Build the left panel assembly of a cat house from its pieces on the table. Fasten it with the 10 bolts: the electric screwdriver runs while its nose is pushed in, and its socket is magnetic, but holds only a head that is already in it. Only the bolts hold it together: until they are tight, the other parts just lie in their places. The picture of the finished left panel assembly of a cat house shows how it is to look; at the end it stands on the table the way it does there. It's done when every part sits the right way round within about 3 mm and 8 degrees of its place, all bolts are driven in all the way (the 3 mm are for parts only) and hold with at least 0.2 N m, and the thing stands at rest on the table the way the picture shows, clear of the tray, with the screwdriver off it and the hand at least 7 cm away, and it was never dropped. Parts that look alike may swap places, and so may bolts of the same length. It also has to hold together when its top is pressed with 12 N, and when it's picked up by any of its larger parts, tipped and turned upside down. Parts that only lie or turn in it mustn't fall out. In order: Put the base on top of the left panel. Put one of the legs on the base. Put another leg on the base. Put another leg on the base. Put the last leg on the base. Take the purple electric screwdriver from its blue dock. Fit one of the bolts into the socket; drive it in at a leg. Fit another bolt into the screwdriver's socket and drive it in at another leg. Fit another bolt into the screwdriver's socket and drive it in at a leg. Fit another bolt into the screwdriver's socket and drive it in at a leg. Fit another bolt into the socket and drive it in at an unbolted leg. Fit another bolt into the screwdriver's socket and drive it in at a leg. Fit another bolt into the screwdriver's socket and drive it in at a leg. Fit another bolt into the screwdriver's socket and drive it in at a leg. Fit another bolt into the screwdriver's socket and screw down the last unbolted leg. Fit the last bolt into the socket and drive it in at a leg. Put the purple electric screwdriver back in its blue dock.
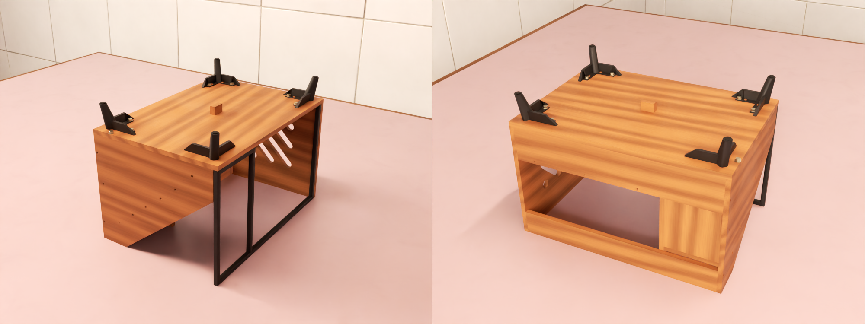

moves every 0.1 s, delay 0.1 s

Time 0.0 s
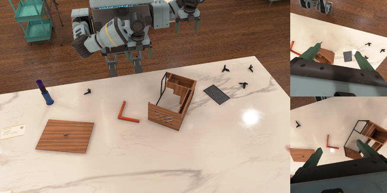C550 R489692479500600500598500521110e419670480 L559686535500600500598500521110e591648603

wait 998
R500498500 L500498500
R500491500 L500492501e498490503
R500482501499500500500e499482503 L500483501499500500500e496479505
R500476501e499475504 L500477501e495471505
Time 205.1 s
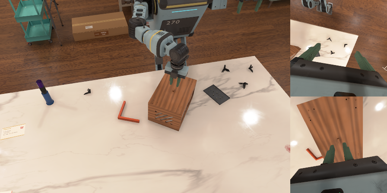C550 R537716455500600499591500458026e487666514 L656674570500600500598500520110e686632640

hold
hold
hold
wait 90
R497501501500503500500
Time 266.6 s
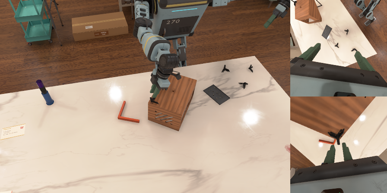C550 R507716437468594488535500406023e494667514 L684689546447580472543554573110e700668634

L516558465511480521500
L508564464513482520500e497542469
L501565465514484518500
L494562467515486515500e491533467
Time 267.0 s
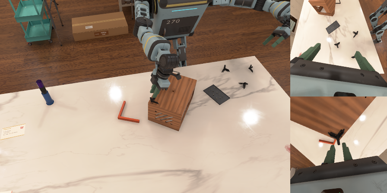C550 R507716437468594488535500406023e494666514 L691714531432565466501548588110e701688622

L488560470515488512500
L484557473515490510500e488525469
L481553476514491508500
L481545479513493505500e487517473
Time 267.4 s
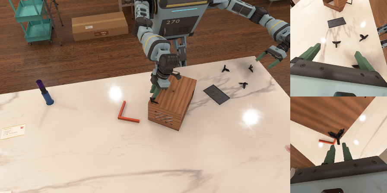C550 R507716437468594488535500406023e494666514 L686740518425558467477524594110e696702607

L481538483512495503500
L484531486510496502500
L486525490508497502500e490507484
L490517492505497501500
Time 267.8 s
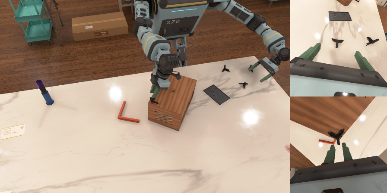C550 R507716437468594488535500406023e494666514 L678759510424558472468504595110e690710594

L494510495503498500500
L497506498
hold
hold
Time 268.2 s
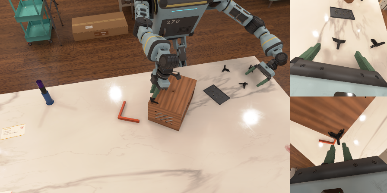C550 R507716437468594488535500406023e494666514 L675763508424559472466500594110e688710592

hold
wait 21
L500500500500500500460
L500500500500500500460
L500500500500500500460
